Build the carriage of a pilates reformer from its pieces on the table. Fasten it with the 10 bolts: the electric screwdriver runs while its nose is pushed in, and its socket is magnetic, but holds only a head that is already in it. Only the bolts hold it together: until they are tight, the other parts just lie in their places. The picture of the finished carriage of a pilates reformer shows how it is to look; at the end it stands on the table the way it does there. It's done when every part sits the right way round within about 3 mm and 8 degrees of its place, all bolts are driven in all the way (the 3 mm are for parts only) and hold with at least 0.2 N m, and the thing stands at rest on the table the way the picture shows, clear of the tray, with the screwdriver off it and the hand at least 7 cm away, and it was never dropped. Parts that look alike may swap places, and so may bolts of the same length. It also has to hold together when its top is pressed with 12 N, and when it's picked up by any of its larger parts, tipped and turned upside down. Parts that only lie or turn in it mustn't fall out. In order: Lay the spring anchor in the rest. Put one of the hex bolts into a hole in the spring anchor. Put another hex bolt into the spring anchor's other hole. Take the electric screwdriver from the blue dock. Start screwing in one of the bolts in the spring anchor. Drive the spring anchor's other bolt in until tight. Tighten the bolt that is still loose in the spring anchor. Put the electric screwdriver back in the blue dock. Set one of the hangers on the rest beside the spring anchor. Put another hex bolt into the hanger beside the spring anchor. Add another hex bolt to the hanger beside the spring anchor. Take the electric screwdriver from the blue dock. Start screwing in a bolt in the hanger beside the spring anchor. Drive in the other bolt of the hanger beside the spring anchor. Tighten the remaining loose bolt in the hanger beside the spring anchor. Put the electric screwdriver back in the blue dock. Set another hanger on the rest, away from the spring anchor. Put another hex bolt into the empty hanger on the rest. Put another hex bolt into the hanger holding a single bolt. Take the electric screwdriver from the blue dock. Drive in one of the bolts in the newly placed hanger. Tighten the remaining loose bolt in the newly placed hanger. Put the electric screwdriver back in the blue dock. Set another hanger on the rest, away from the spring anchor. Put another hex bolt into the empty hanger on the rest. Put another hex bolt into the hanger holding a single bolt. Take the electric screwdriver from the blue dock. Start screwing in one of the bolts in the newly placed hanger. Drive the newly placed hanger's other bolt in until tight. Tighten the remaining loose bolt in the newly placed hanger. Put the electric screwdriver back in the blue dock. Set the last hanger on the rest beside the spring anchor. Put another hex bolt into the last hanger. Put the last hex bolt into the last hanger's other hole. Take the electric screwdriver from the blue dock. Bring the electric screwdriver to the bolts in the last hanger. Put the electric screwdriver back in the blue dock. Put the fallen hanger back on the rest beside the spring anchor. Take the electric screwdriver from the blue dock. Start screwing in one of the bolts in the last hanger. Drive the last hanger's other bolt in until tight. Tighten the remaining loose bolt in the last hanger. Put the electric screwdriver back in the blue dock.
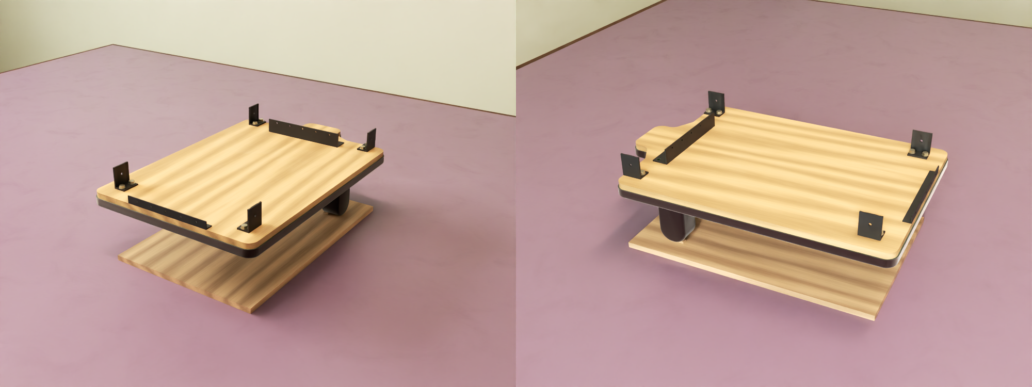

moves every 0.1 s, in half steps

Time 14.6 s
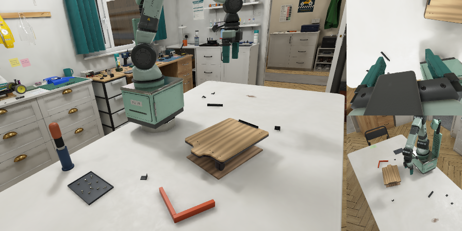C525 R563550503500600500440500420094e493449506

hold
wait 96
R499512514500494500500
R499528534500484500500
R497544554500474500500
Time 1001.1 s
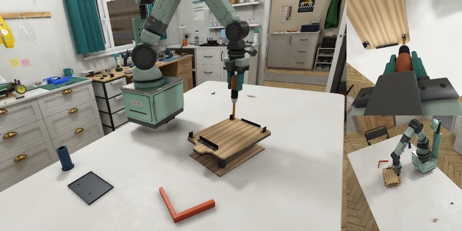C525 R560574470500600500443500582034e513458503

R500512500
hold
R500508500
hold
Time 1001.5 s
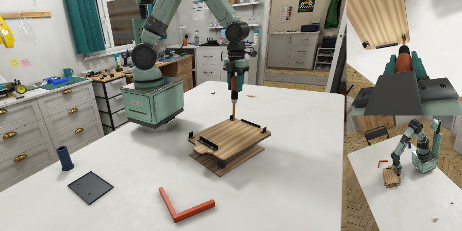C525 R560575470500600500443500582034e513458503

R500504500
R500496502
R500492502
R500494500
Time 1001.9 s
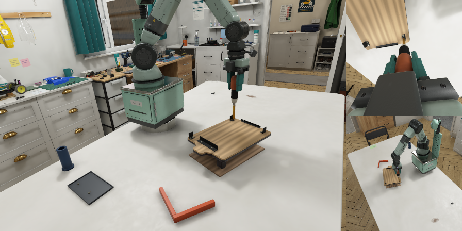C525 R560574470500600500443500582034e513458503

R500494500
hold
hold
hold
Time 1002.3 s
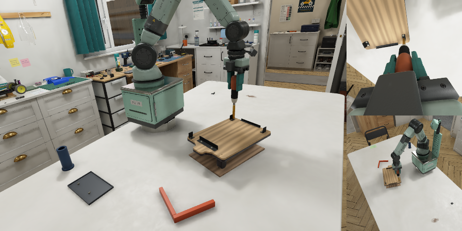C525 R560574470500600500443500582034e513458503

hold
hold
hold
hold
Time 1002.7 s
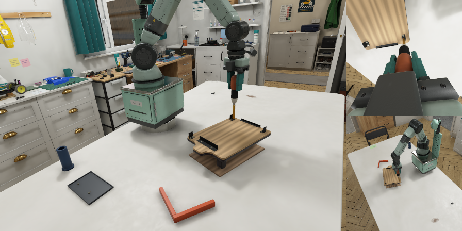C525 R560574470500600500443500582034e513458503

hold
hold
hold
hold
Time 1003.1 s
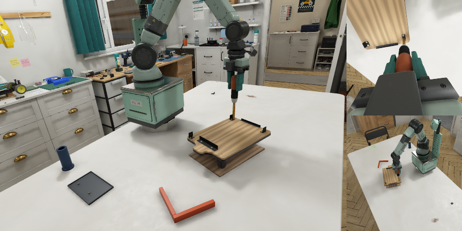C525 R560574470500600500443500582034e513458503

hold
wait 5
R500498500
R500504500
R500512500
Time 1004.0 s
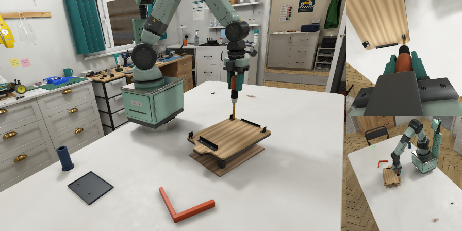C525 R560574470500600500443500582034e513458503

R500512500
hold
hold
hold
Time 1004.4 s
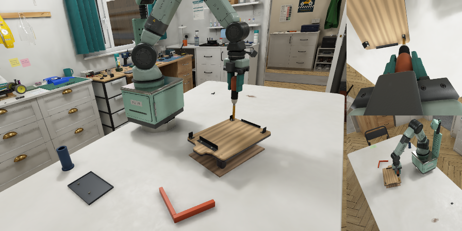C525 R560575469500600500443500582034e513458503

R498508500
hold
R500500500
R500492502
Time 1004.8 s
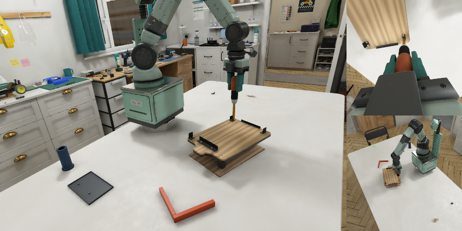C525 R559575469500600500443500582034e513458503

R500494502
hold
R500496500
hold
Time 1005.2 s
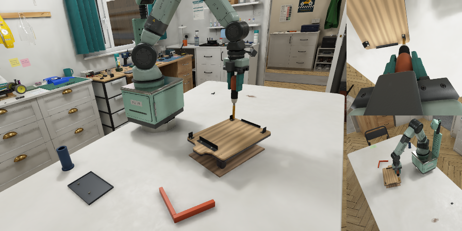C525 R559574469500600500443500582034e513458503

hold
hold
hold
hold
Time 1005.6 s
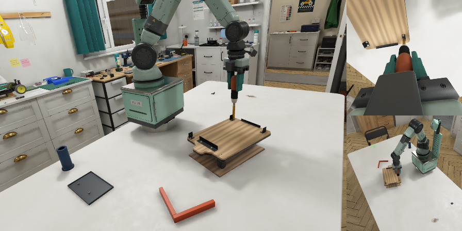C525 R559574469500600500443500582034e513458503

hold
hold
hold
hold
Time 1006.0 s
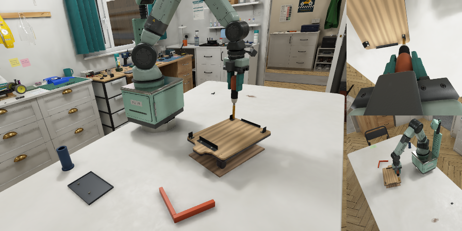C525 R559574469500600500443500582034e513458503

hold
hold
hold
hold
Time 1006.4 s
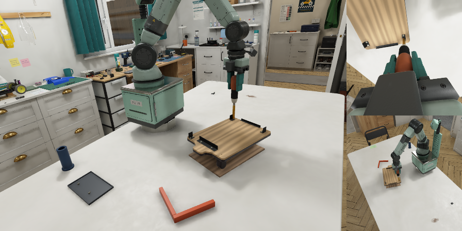C525 R559574469500600500443500582034e513458503

hold
hold
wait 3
R500504500
R500510500
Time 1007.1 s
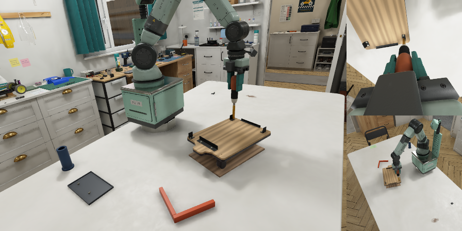C525 R559574469500600500443500582034e513458503

R500514500
hold
hold
hold
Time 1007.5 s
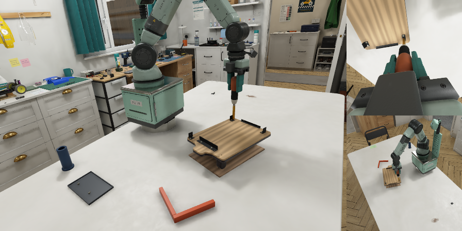C525 R559575469500600500443500582034e513459503

hold
hold
R498502500
R498494500
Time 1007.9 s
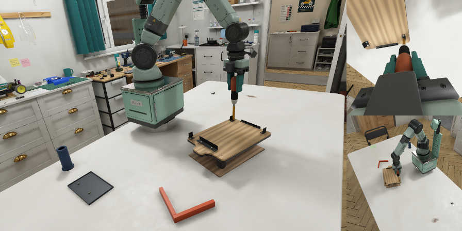C525 R559575469500600500443500582034e513458503

R500492500
R500494500
hold
hold
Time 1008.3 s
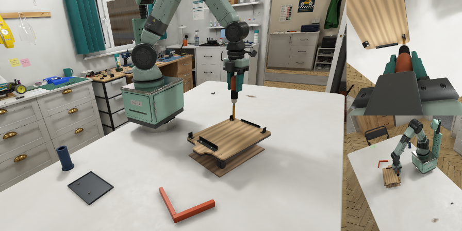C525 R559575469500600500443500582034e513458503

hold
hold
hold
hold
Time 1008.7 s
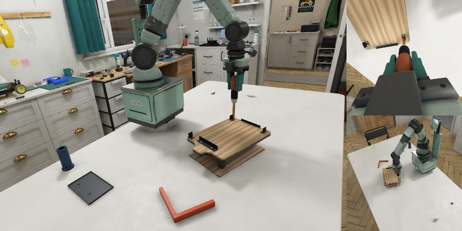C525 R559575469500600500443500582034e513458503

hold
hold
hold
hold
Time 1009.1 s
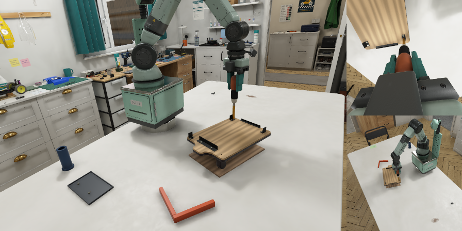C525 R559574469500600500443500582034e513458503

hold
hold
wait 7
R500500500
R500506500
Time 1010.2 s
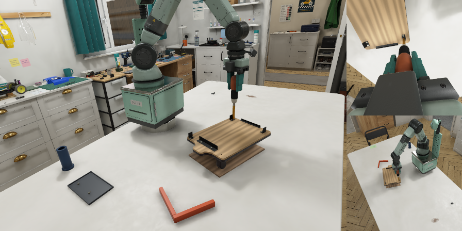C525 R559574469500600500443500582034e513458503

R500512500
R500512500
R500510500
hold
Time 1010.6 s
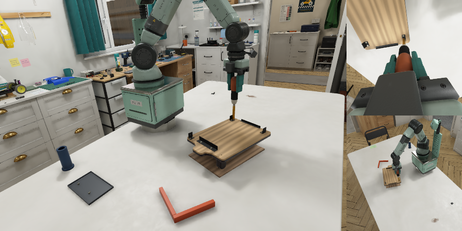C525 R559575469500600500443500582034e513459503

hold
hold
hold
R500498502
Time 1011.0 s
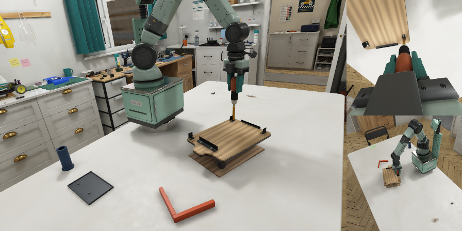C525 R559576469500600500443500582034e514459503

R500492502
R500492502
R500494500
hold
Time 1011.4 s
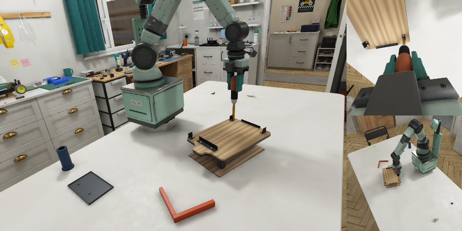C525 R559575469500600500443500582034e513458503

hold
hold
hold
hold
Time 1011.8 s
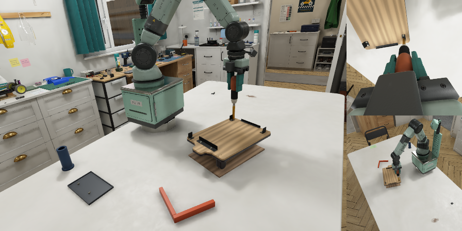C525 R559575469500600500443500582034e513458503

hold
hold
hold
hold
